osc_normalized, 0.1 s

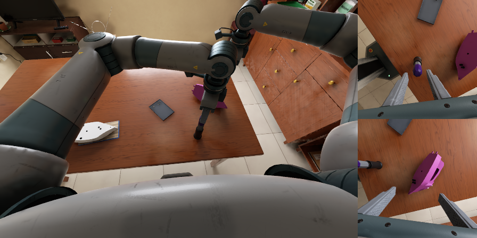R 604 -286 248, 0 0 -100, 92 -39 0, 123. L 401 -145 234, 0 0 -100, 92 -40 0, 52. Base. Camera 123 -9 698, 50 -5 -86, -9 -100 0

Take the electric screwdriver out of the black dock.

[0.000, 0.000, 0.000, 0.000, 0.000, 0.000, -0.92, 0.004, 0.002, -0.087, 0.000, 0.000, 0.000, 0.18, 0.000, 0.000, 0.000]
